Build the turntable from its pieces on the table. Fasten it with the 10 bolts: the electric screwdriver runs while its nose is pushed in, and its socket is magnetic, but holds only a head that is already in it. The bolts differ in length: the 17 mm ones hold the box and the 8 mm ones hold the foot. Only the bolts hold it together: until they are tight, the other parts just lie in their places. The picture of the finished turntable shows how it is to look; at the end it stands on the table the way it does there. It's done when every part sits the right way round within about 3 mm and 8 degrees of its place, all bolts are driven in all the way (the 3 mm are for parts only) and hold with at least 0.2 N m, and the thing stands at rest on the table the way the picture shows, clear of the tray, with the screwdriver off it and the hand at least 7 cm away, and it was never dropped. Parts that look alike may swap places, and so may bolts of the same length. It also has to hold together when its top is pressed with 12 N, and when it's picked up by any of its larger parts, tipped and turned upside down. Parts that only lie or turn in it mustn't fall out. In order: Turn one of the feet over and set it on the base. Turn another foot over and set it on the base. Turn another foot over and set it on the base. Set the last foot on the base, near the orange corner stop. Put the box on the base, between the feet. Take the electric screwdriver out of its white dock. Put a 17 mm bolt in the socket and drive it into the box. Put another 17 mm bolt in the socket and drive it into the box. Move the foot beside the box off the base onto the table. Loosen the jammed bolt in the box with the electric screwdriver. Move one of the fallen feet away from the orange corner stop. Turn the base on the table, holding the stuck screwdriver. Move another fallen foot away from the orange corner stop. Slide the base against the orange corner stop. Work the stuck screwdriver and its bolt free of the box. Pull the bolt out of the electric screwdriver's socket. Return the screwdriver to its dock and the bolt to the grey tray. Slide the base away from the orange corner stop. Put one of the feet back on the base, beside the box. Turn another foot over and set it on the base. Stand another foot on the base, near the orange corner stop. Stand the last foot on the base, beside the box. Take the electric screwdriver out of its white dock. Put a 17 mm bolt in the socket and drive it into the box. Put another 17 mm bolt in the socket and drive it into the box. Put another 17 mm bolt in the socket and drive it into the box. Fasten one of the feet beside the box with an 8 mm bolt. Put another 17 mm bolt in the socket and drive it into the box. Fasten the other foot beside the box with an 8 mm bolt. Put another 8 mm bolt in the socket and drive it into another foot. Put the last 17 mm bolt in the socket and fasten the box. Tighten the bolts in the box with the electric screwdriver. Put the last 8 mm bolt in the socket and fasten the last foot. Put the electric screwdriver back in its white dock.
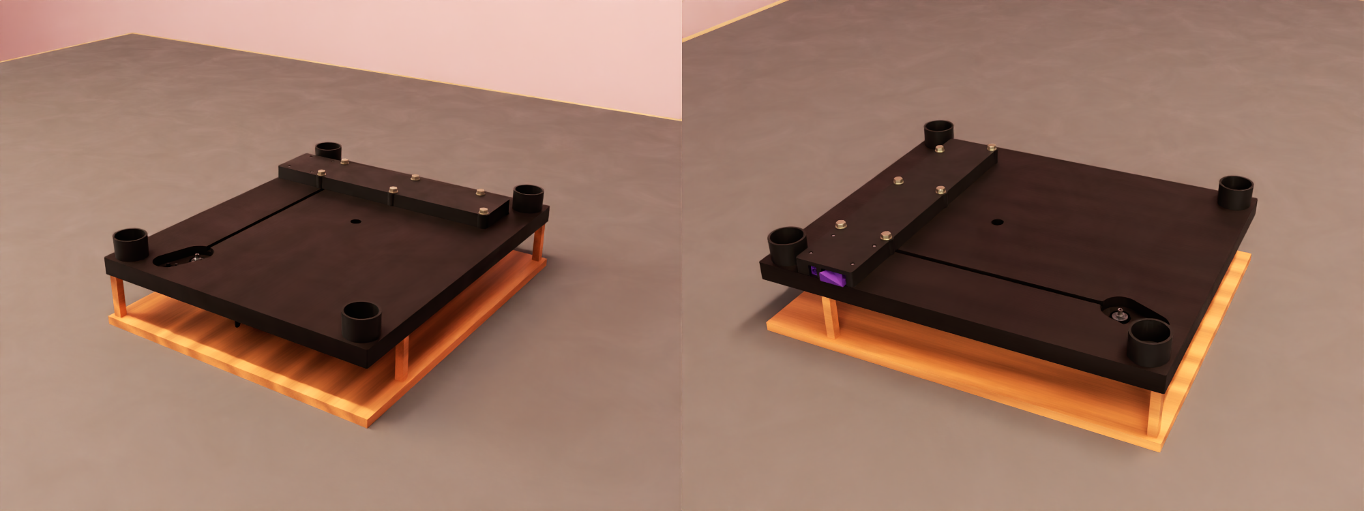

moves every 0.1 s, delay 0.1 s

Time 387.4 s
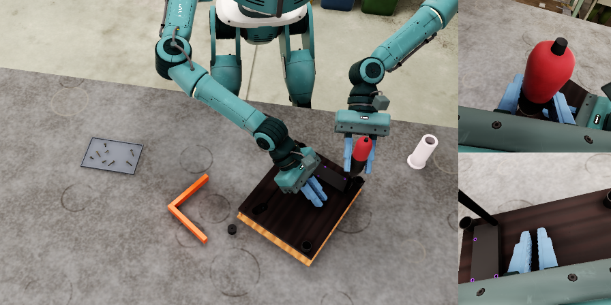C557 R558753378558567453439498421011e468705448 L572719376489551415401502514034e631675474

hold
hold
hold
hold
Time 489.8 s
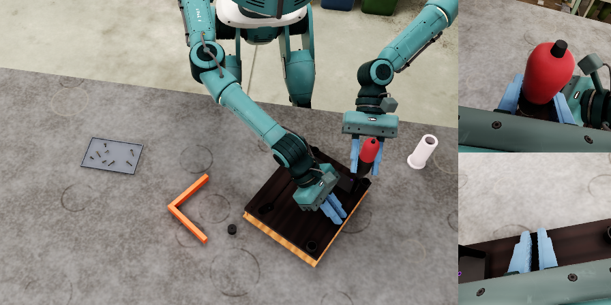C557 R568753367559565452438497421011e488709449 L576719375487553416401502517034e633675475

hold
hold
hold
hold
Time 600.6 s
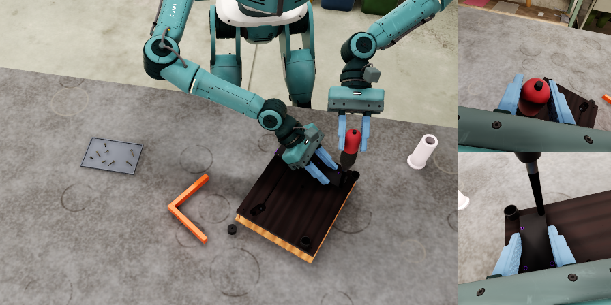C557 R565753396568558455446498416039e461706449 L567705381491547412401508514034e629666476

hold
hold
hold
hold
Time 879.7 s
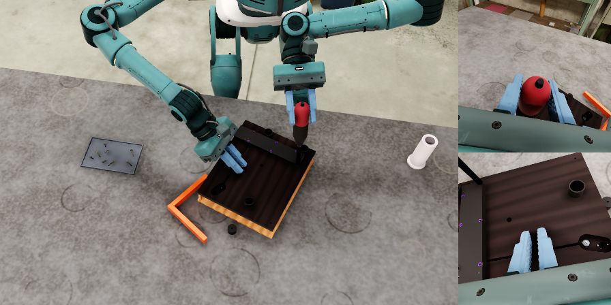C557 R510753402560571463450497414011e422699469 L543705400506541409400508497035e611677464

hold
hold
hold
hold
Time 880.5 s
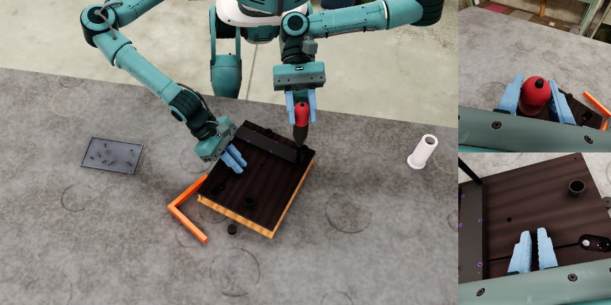C557 R510753402560571463450497414011e422699469 L543705400506541409400508497035e611677464

hold
hold
hold
hold
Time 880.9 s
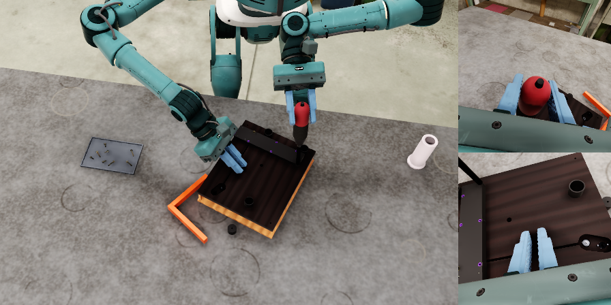C557 R510753402560571463450497414011e422699469 L543705400506541409400508497035e611677464

hold
hold
hold
hold
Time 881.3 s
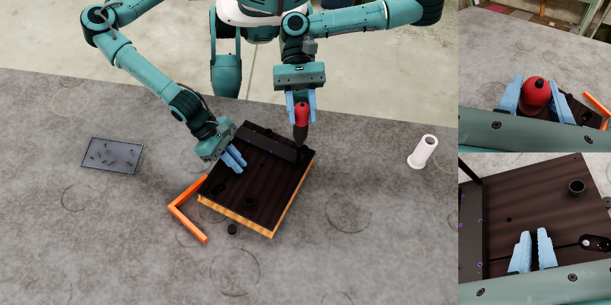C557 R510753402560571463450497414011e422699469 L543705400506541409400508497035e611677464

hold
hold
hold
hold
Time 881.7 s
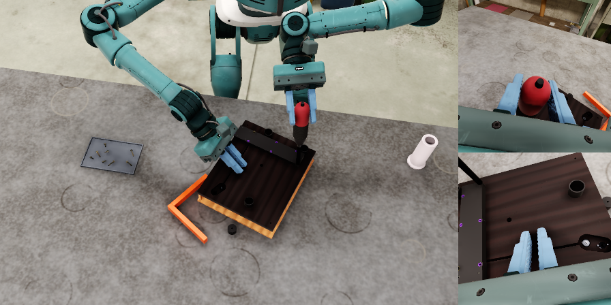C557 R510753402560571463450497414011e422699469 L543705400506541409400508497035e611677464

hold
hold
hold
hold
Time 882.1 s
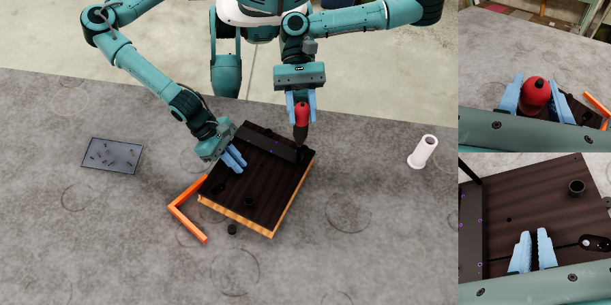C557 R510753402560571463450497414011e422699469 L543705400506541409400508497034e611677464

hold
hold
hold
R498516503503500503500
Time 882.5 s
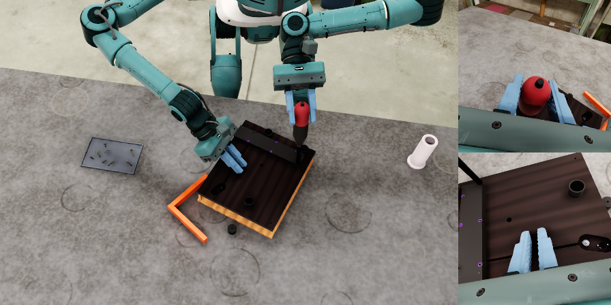C557 R510753402560571463450497414011e422699469 L543705400506541409400508497034e611677464

R498512502502500502500
R498508501
R498504501501500501500
R499498500
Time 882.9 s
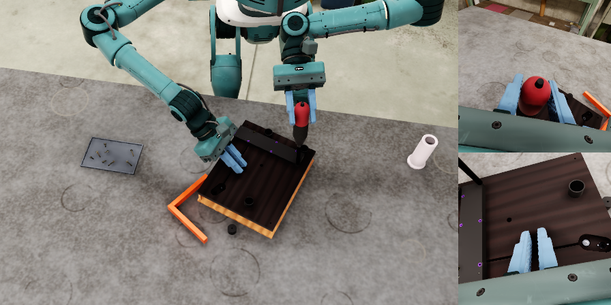C557 R510753402560571463450497414011e422699469 L543705399506542409400508497034e611677464

R500490500
R508486495
R518489488
R527493481
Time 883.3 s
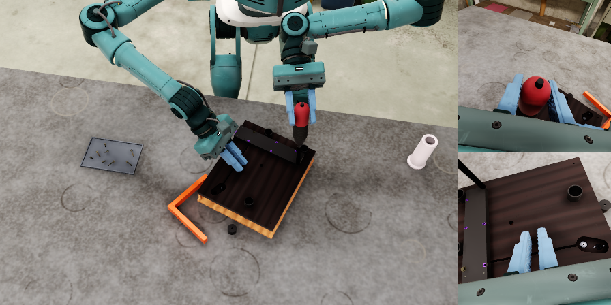C557 R511749401559572463450497414011e423698468 L543705399506542409400508497034e611677464

R533496478501500501500
R535499477
R533499478501500501500
R525504482
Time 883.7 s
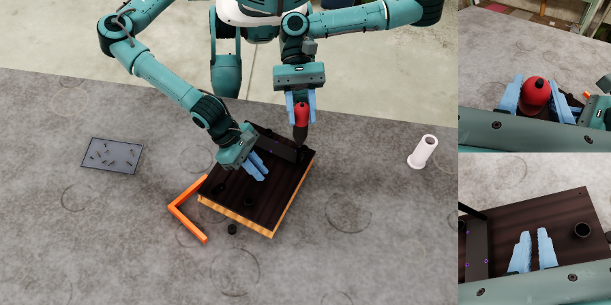C557 R524747392559573464450498414011e436697458 L543705399506542409400508497034e611677464

R516510487
R507513493
R502510498
R500507500
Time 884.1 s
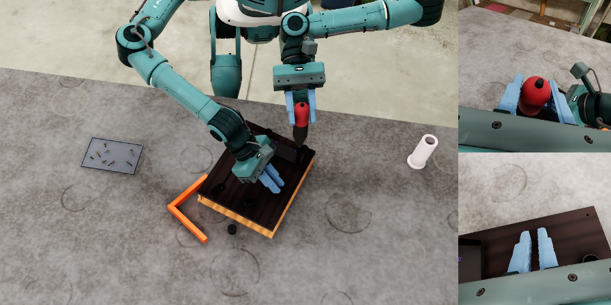C557 R532751386558573465450498413011e446700454 L543705399506542409400508497034e611677464

R500506500
R499506499
R500506500
R499506500
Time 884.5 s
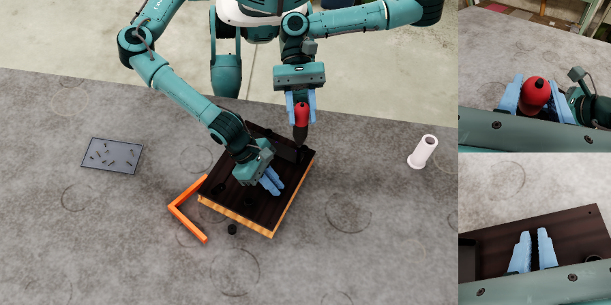C557 R532753386559573465450498413011e446701454 L543705399506542409400508497034e611677464

hold
hold
hold
hold
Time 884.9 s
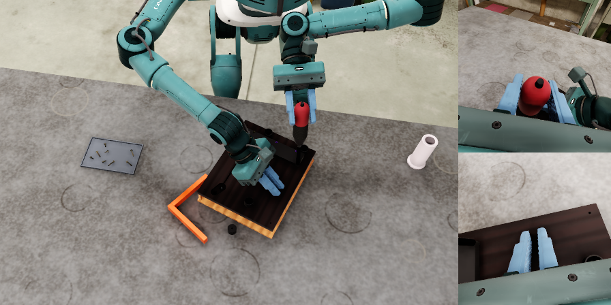C557 R532753386559572464450498413011e446701454 L543705400506542409400508497034e611677464

hold
hold
hold
hold
hold
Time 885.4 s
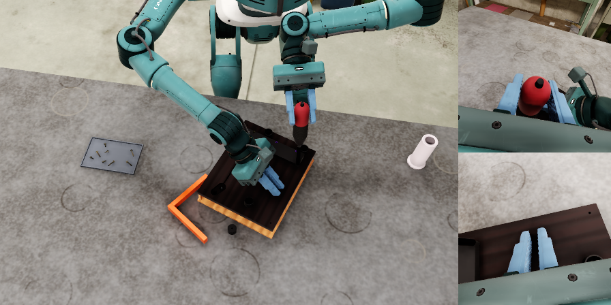C557 R532753386559572464450498413011e446701454 L543705400506541409400508497034e611677464

hold
hold
hold
hold
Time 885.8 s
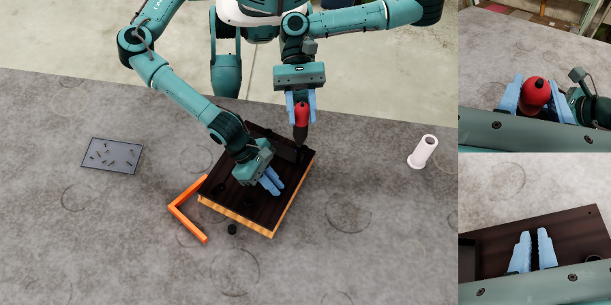C557 R532753386559572464450498413011e446701454 L543705399506541409400508497034e611677464

hold
hold
hold
hold
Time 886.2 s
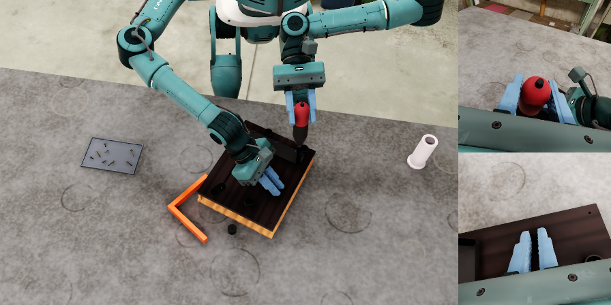C557 R532753386559572464450498413011e446701454 L543705399506541409400508497034e611677464

hold
hold
hold
hold
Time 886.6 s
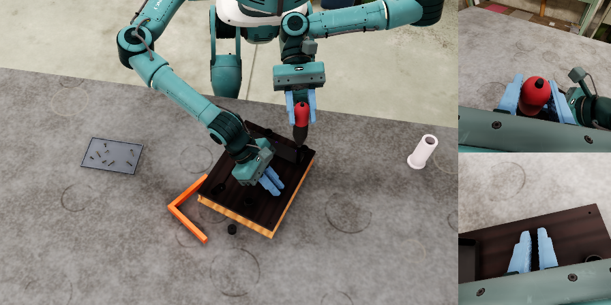C557 R532753386559572464450498413011e446701454 L543705399506541409400508497034e611677464

hold
hold
hold
hold
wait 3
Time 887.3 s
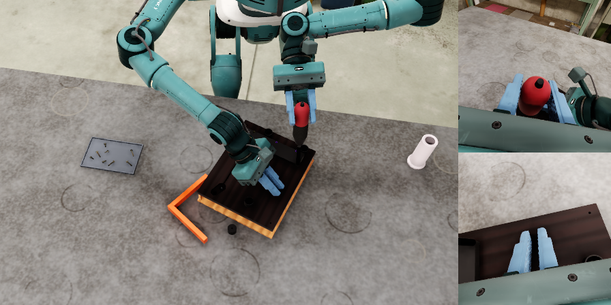C557 R532753386559572464450498413011e446701454 L543705399506541409400508497034e611677464

hold
hold
hold
hold
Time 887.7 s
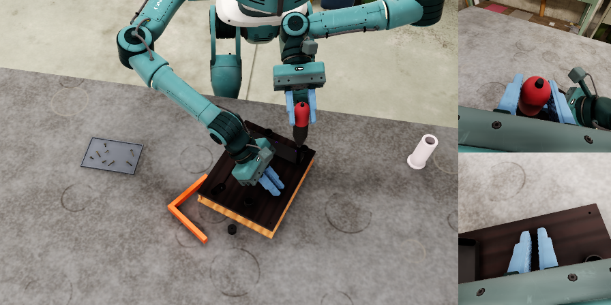C557 R532753386559572464450498413011e446701454 L543705399506541409400508497034e611677464

hold
hold
hold
hold
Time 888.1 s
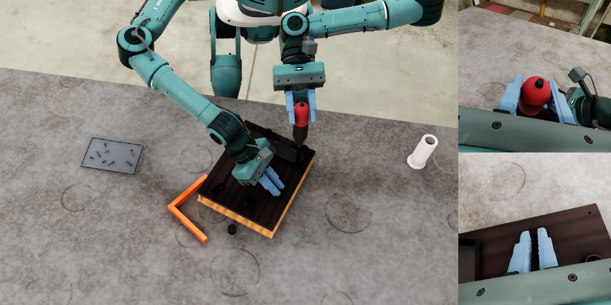C557 R532753386559572464450498413011e446701454 L543705399506541409400508497034e611677464

hold
hold
hold
hold
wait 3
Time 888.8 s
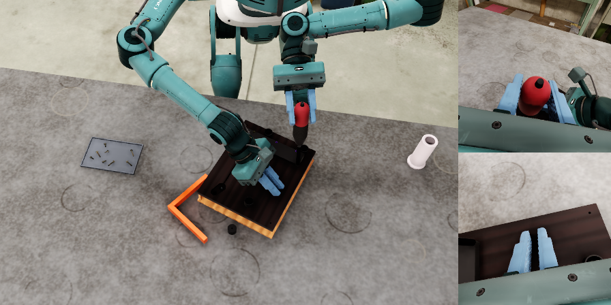C557 R532753386559572464450498413011e446701454 L543705399506541409400508497034e611677464

hold
hold
hold
hold
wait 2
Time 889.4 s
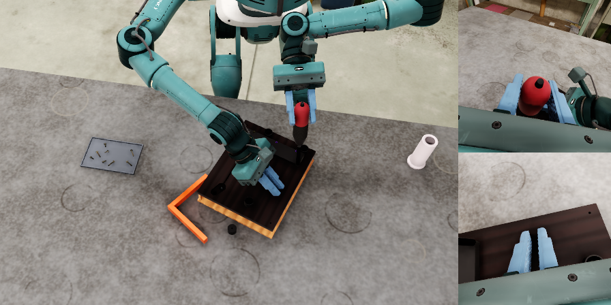C557 R532753386559572464450498413011e446701454 L543705399506541409400508497034e611677464

hold
hold
hold
hold
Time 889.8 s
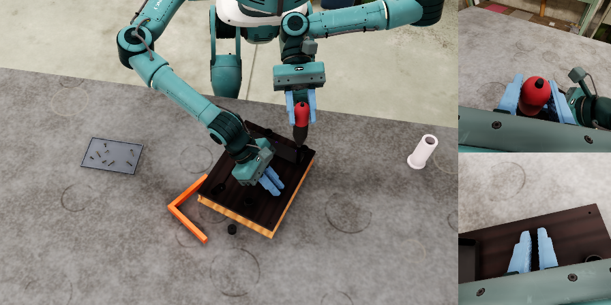C557 R532753386559572464450498413011e446701454 L543705399506541409400508497034e611677464

R499508500
R499509500 L499500500
R499511500
R499512500
R499514500
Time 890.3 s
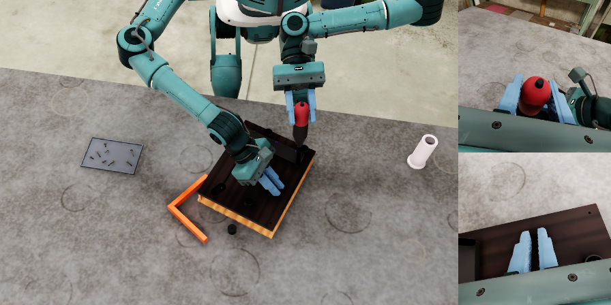C557 R532753386559572464450498413011e445702454 L543705400506541409400508497034e611677464

R500515500
hold
hold
hold
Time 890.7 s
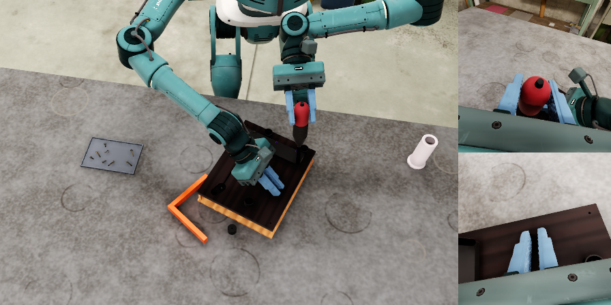C557 R532753386560572464450498414011e445702454 L543705400506541409400508497034e611677464

hold
hold
hold
hold
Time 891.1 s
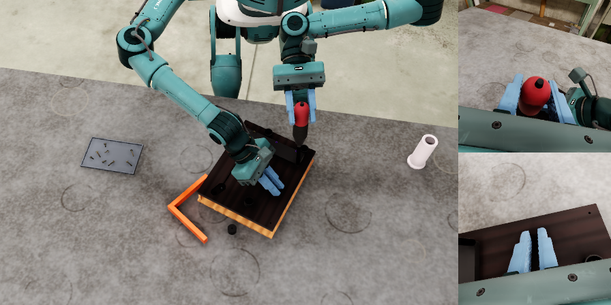C557 R532753386560572464450498414011e445702454 L543705400506541409400508497034e611677464

hold
hold
hold
hold
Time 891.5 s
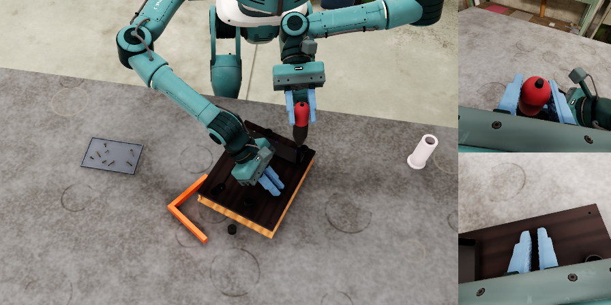C557 R532753386560572464450498414011e445702454 L543705400506541409400508497034e611677464

hold
hold
hold
R500516500
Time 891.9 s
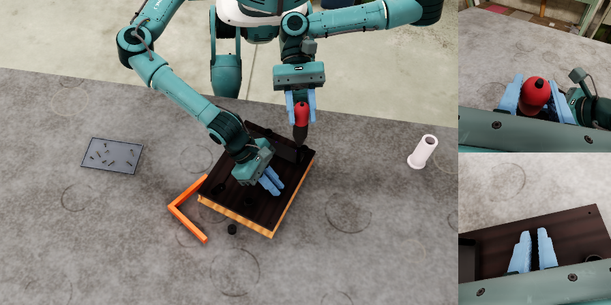C557 R532753386560572464450498414011e445702454 L543705400506541409400508497034e611677464

R499517500
R499518500
R500520500 L500501499
R500521500502500503500
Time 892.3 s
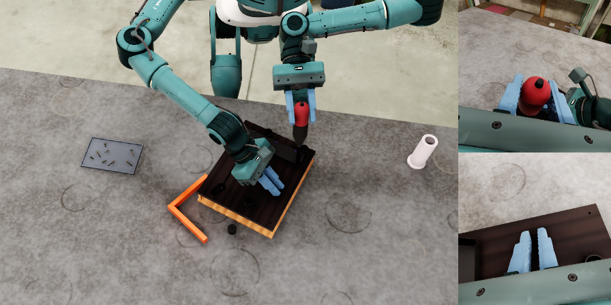C557 R532753386560571463450498414011e445702454 L543705400506541409400508497034e611677464

R499522500
R499523500 L500501499502500500500
hold
hold
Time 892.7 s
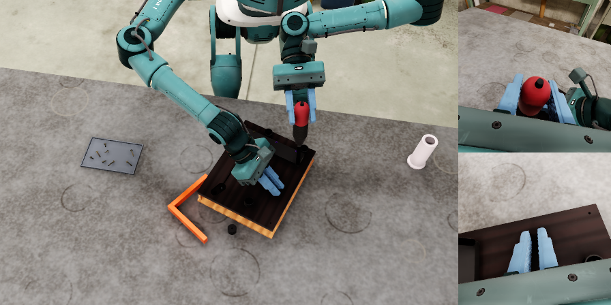C557 R532753386560571463450497413011e445702454 L543705400506541409400508497034e612677464

hold
hold
hold
hold
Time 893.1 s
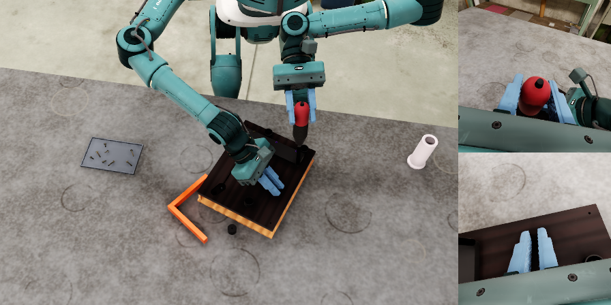C557 R532753386560571463450497413011e445702454 L543705400506541409400508497034e612677464

hold
hold
hold
hold
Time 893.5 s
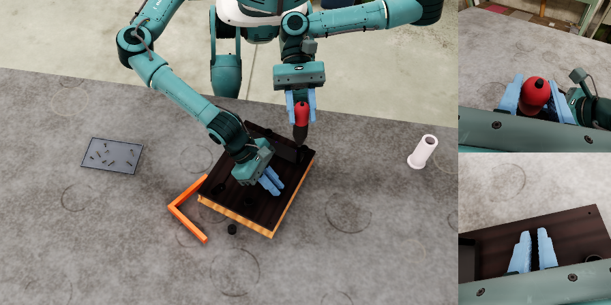C557 R532753386560571463450497413011e445702454 L543705400506541409400508497034e611677464

hold
R499524500 L499502498
R500524500 L498502498
R500525500 L498502498
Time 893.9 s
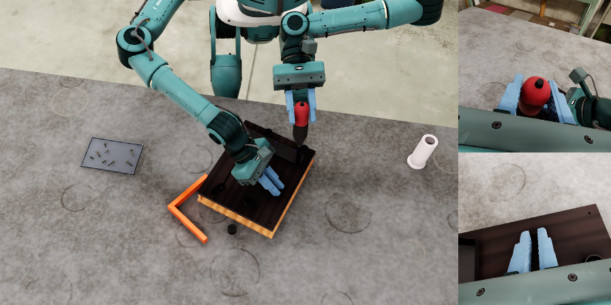C557 R532753386560571463450497413011e445702454 L543705400506541409400508497034e611677464

R500526500
L498502498
R500527500
L498502498501501500500
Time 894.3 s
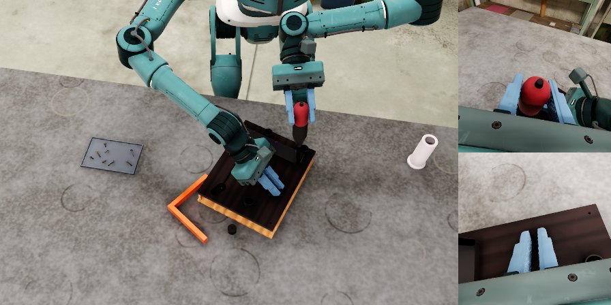C557 R532753386560571463450497414011e445702454 L543705400506541409400509497034e611677464

hold
hold
hold
hold
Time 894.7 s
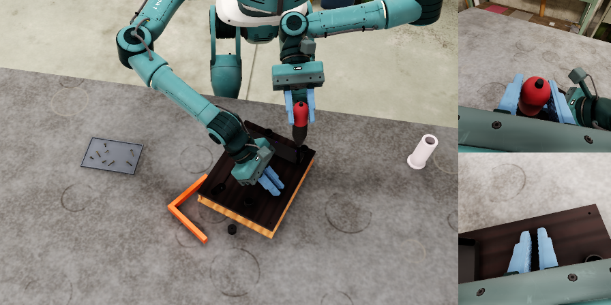C557 R532753386560571463450497414011e445702454 L542705400506541409400509498034e611677464

hold
hold
hold
hold
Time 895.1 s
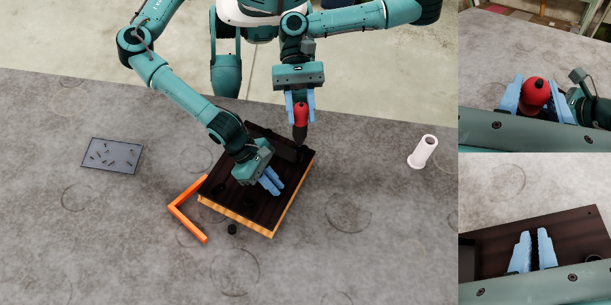C557 R532753386560571463450497414011e445702454 L542705400506541409400509498034e611677464

hold
hold
L498503498
hold
